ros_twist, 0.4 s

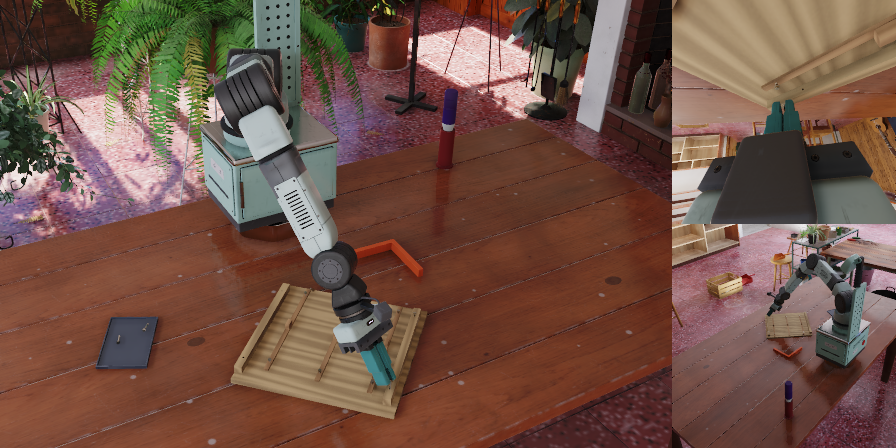R 639 -76 47, 51 19 -84, -35 94 0, 6. Camera 1553 -698 1068, -73 42 -54, 48 88 2

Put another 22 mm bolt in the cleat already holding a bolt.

twist: {linear: {x: 0.000, y: 0.000, z: -0.005}, angular: {x: 0.00, y: 0.00, z: 0.00}}
gripper: {position: 0.000}
